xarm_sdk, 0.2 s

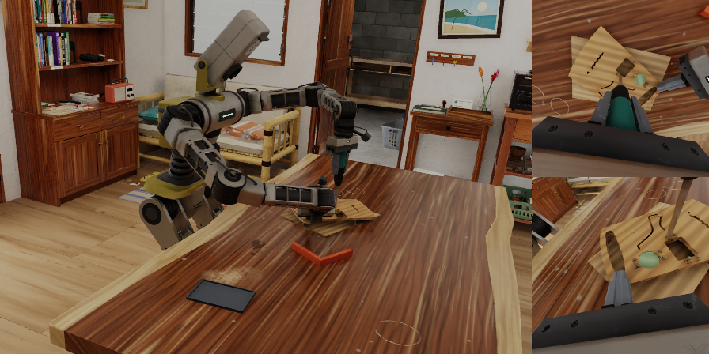R 444 -15 46, -41 70 -58, 86 51 0, 0. L 498 106 183, 0 0 -100, -43 -91 0, 32. Base. Camera 888 -1469 669, -37 88 -31, 91 41 6
right.set_servo_cartesian([443.9, -15.1, 45.8, 179.7, -54.6, 120.9])
right.set_gripper_position(0)
left.set_servo_cartesian([498.4, 106.2, 183.4, -180.0, -0.1, -25.2])
left.set_gripper_position(246)
base.move(0.0, 0.0, 0.0)

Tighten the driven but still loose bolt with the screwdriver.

right.set_servo_cartesian([444.3, -15.0, 44.9, 179.7, -54.5, 120.8])
left.set_servo_cartesian([498.4, 106.2, 180.4, -180.1, -0.2, -25.2])
left.set_gripper_position(0)
base.move(-0.1, 0.0, 0.0)
